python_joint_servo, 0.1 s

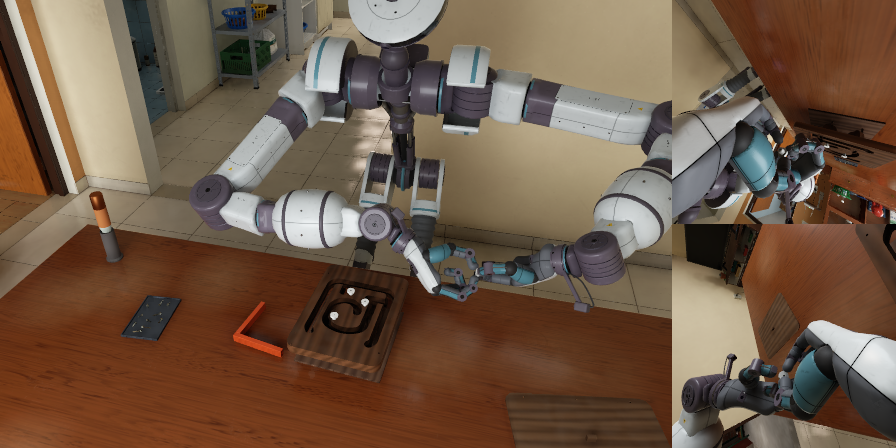R joints 91 27 -82 119 -140 36 -26, 561 281 201, -21 98 0, 70 14 -70, 2, tips 24 41 133, 27 72 135, 9 55 81. L joints 113 81 -99 109 -29 73 -47, 561 274 206, 20 -98 0, 69 14 71, 15, tips 24 -33 133, 26 -83 135, 9 -55 93. Torso joints 398. Base. Camera 1539 244 971, -79 -23 -56, -27 96 -2
right.servo_j([1.587, 0.466, -1.432, 2.076, -2.436, 0.622, -0.446])
right.gripper.move(0.002)
right.move_thumb(0.024, 0.041, 0.133)
right.move_index(0.027, 0.072, 0.135)
right.move_middle(0.009, 0.055, 0.081)
left.servo_j([1.976, 1.408, -1.729, 1.897, -0.505, 1.266, -0.827])
left.gripper.move(0.015)
left.move_thumb(0.024, -0.033, 0.133)
left.move_index(0.026, -0.083, 0.135)
left.move_middle(0.009, -0.055, 0.093)
torso.move(0.398)
base.move(0.000, 0.000, 0.000)

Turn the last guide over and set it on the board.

right.servo_j([1.587, 0.470, -1.432, 2.079, -2.434, 0.621, -0.447])
right.gripper.move(0.000)
right.move_thumb(0.025, 0.044, 0.131)
right.move_index(0.028, 0.068, 0.133)
left.servo_j([1.975, 1.413, -1.728, 1.895, -0.505, 1.272, -0.830])
left.move_thumb(0.023, -0.033, 0.133)
left.move_index(0.026, -0.082, 0.135)
